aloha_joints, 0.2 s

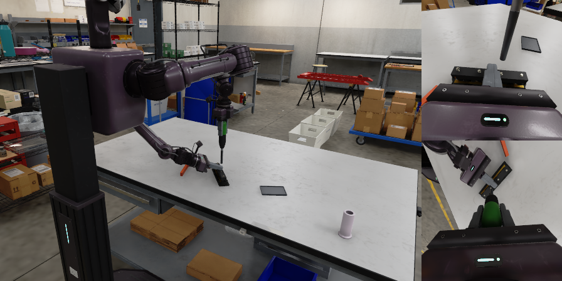R joints 105 36 -117 88 -73 13 -129, 532 -212 249, 0 -1 -100, 100 0 0, 34. L joints 48 -1 -116 51 27 -14 -105, 541 -198 55, 65 -67 -35, -72 -69 0, 0. Torso joints 810. Base. Camera -656 -905 719, 79 50 -35, 54 -84 2
[0.846, -0.023, -2.022, 0.897, 0.472, -0.249, -1.834, 0.00, 1.840, 0.628, -2.036, 1.539, -1.281, 0.222, -2.248, 0.31, 0.810, 0.000, 0.000, 0.000]

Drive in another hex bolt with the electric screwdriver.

[0.843, -0.025, -2.022, 0.889, 0.447, -0.249, -1.828, 0.00, 1.864, 0.491, -2.091, 1.431, -1.286, 0.293, -2.233, 0.16, 0.809, 0.000, 0.000, 0.000]
